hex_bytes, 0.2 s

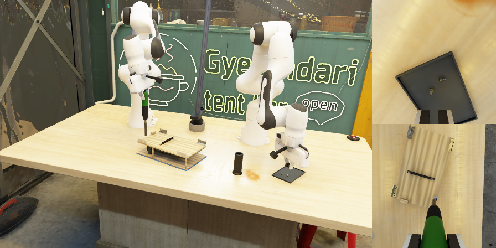R -183 405 1478, 23 97 -7, -29 0 -96, 30. L 492 659 1297, 0 100 3, -36 -3 93, 9. Camera 717, 1 34 94, 100 -3 0

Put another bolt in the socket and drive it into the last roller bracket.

801800800800800800FFF7EF80F7FE7D67EE61FE14
